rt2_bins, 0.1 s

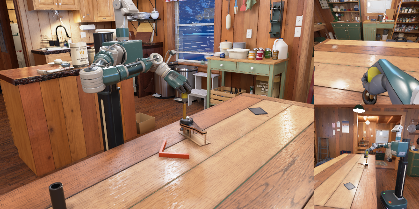R 507 -118 228, 28 53 -80, 88 -47 0, 0, tips 13 40 123, 22 47 124, 7 47 122, -10 44 56, -22 42 51. Base. Camera 966 -1267 558, -46 83 -30, 88 47 -4

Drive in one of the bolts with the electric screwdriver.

0 128 128 127 128 128 128 255 128 128 128 128 128 128 128 128 128 128 128 128 128 128 128 128 128 128
